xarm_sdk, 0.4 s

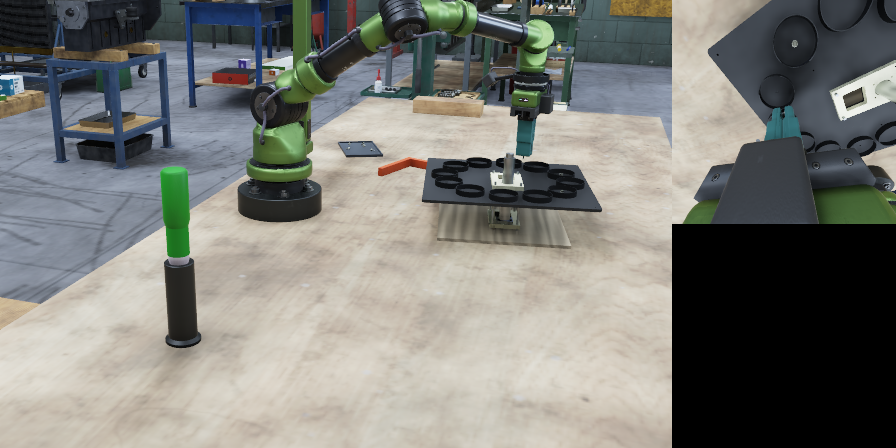R 462 174 125, 0 0 -100, -15 -99 0, 5. Camera 563 -1418 504, -28 90 -33, 95 30 1
arm.set_servo_cartesian([462.0, 174.1, 125.1, 180.0, 0.0, -8.7])
arm.set_gripper_position(42)

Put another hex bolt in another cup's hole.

arm.set_servo_cartesian([460.5, 116.3, 175.3, 180.1, 0.0, 20.9])
arm.set_gripper_position(1)
